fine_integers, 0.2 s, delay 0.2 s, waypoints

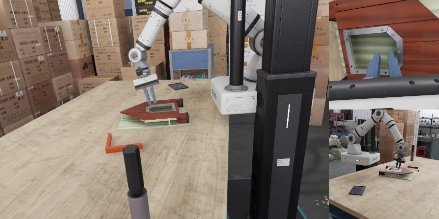R 68 502 76, -23 -22 -95, -8 97 -21, 14. Base. Camera -1004 390 427, 94 5 -34, 2 -100 -8
6821,50175,7561,757,-28853,3217,1405,0,0,0

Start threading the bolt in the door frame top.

6802,50975,7361,9220,-28404,1533,1405,45,-6,9
